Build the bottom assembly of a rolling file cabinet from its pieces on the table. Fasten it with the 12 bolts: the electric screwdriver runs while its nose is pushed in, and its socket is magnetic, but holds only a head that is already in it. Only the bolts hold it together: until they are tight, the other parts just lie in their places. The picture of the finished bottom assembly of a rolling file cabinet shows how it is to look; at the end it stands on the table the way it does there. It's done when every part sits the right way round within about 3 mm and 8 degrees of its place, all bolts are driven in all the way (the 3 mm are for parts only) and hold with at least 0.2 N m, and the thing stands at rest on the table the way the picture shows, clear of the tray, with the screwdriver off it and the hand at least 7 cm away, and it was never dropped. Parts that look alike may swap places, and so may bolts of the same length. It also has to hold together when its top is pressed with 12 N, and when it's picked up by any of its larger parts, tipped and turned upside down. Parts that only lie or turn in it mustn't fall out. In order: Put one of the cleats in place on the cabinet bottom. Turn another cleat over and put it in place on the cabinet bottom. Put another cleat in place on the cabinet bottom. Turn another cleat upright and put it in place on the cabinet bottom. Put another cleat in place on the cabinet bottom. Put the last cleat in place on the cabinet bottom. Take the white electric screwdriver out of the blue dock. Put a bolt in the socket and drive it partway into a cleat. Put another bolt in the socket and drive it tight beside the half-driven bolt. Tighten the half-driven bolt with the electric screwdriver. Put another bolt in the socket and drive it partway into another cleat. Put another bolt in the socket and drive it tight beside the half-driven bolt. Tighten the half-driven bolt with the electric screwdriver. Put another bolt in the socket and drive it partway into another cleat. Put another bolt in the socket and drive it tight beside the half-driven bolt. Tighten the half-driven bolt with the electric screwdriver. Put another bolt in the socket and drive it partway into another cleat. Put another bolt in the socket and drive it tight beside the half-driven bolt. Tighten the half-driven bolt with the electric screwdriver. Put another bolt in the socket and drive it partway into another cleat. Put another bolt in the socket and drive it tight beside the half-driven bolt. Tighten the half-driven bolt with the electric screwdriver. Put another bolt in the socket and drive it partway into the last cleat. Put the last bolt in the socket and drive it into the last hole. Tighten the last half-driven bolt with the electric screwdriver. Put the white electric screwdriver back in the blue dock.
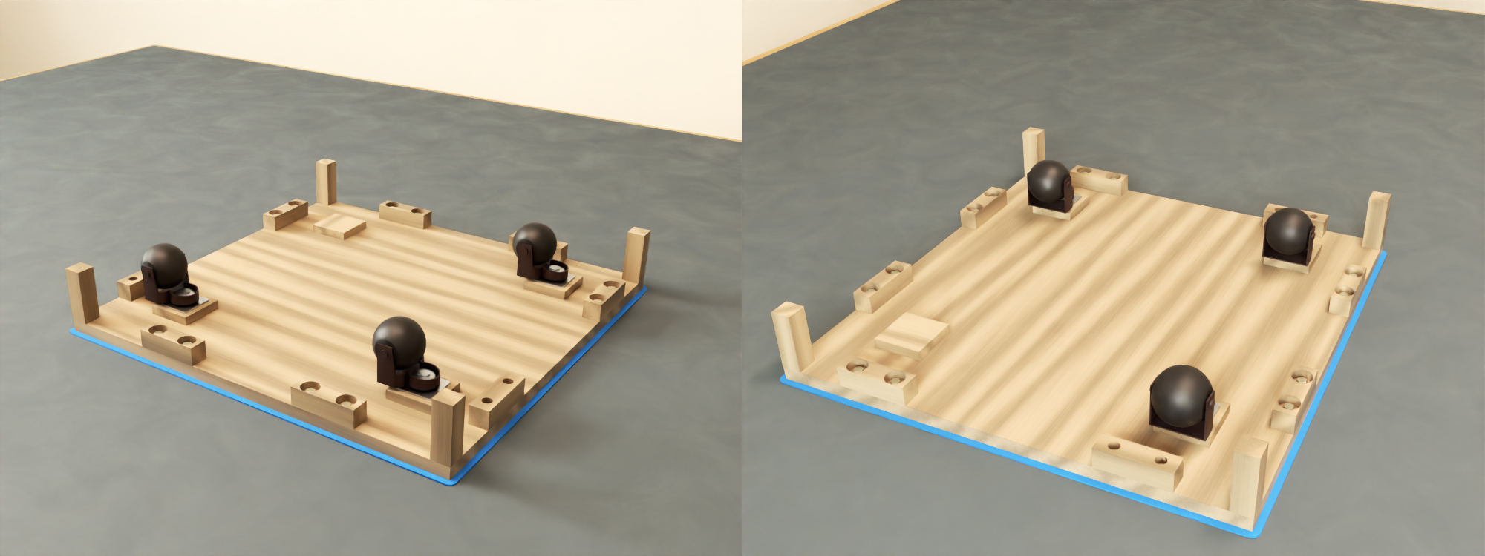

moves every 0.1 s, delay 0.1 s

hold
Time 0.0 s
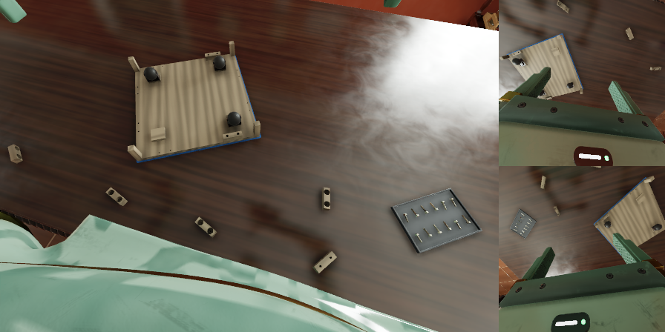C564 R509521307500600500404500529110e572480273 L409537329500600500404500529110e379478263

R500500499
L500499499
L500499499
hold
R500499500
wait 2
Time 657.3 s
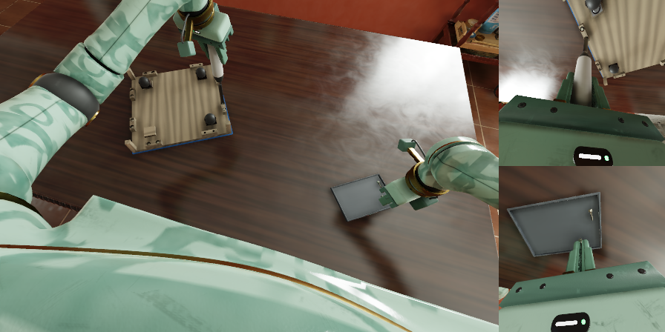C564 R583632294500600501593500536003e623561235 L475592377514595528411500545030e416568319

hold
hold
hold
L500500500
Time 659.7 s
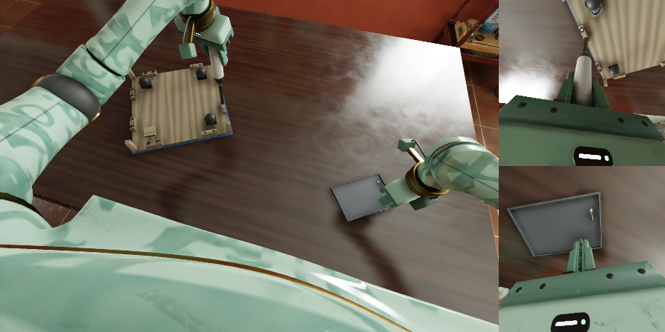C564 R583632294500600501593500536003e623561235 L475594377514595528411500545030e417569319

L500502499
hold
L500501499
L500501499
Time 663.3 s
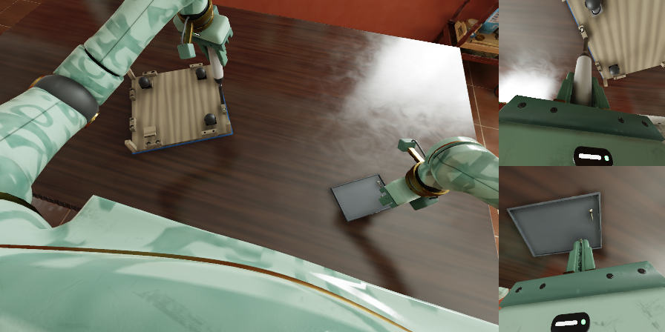C564 R583632294500600501593500536003e623561235 L474594377515595528411501545030e416569318

L501499499
L501499500
hold
hold
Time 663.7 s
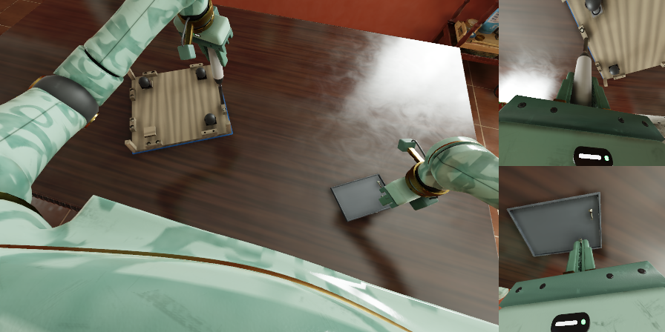C564 R583632294500600501593500536003e623561235 L475594377514595528411500545030e416569319

hold
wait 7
L501500499
L501502499
L501504499
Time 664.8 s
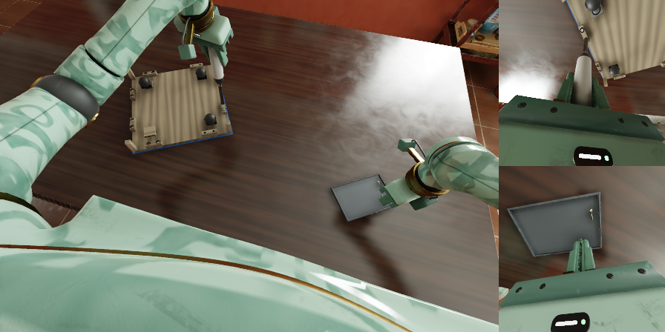C564 R583632294500600501593500536003e623561235 L475594377514595528411500545030e416569319

L500505499
hold
L500504500
hold
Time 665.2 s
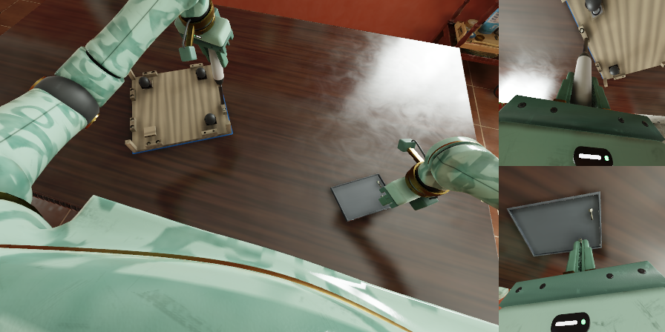C564 R583632294500600501593500536003e623561235 L475594377514595528411500545030e416569319

L500503500
hold
hold
hold
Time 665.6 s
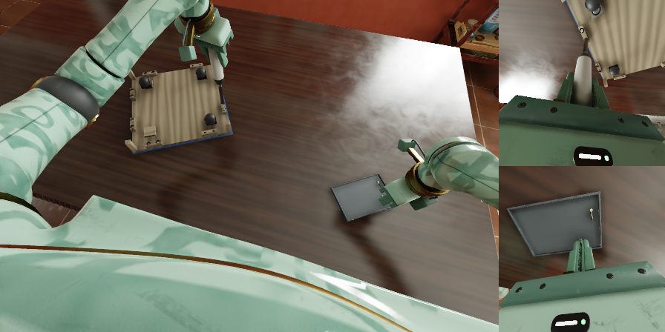C564 R583632294500600501593500536003e623561235 L475594377514595528411500545030e416569319

hold
hold
L500500500
L500499501
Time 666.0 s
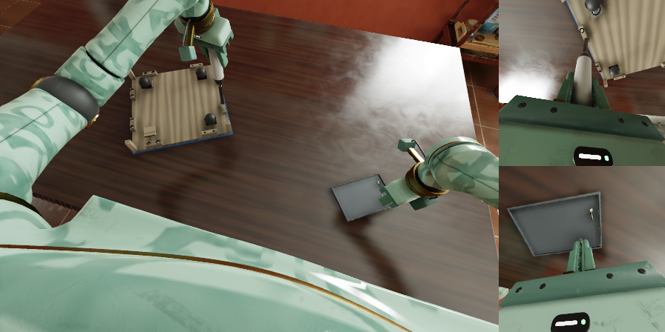C564 R583632294500600501593500536003e623561235 L475594377514595528411500545030e416569319

hold
hold
hold
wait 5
L500502500
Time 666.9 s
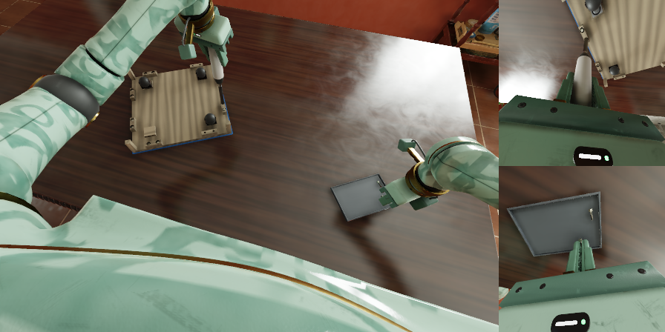C564 R583632294500600501593500536003e623561235 L475594377514595527411500545030e416569319

L500504499
L500505499
L500504499
L500504499
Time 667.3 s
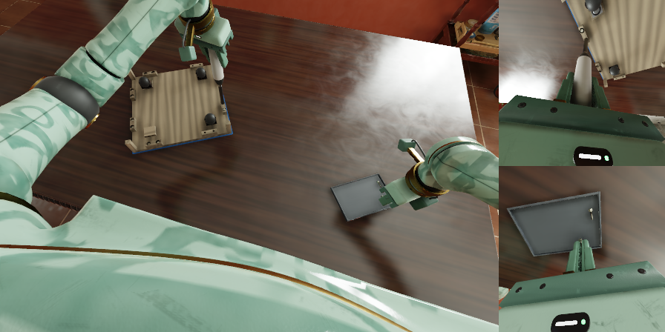C564 R583632294500600501593500536003e623561235 L475595377514595528411500545030e416569319

hold
hold
L500504500
hold
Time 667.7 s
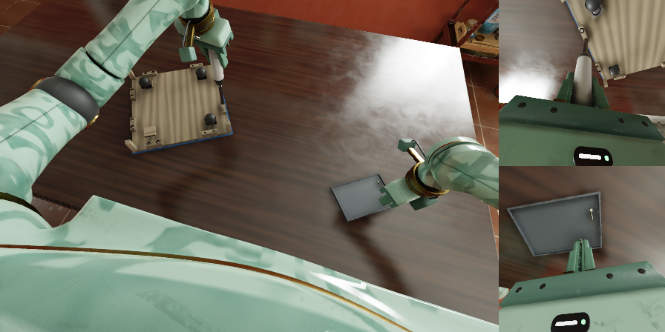C564 R583632294500600501593500536003e623561235 L475595377514595528411500545030e416570318

hold
hold
L500504500
hold
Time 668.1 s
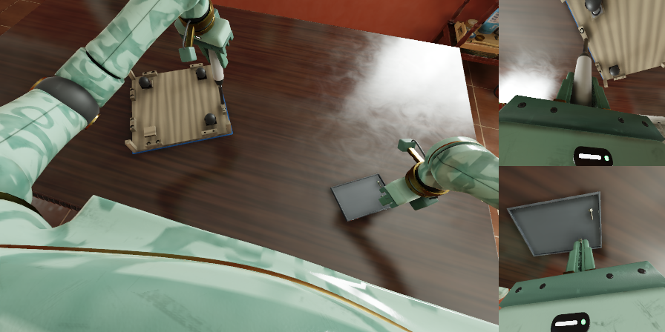C564 R583632294500600501593500536003e623561235 L475595377514595528411500545030e416570318

hold
L500504499
hold
hold
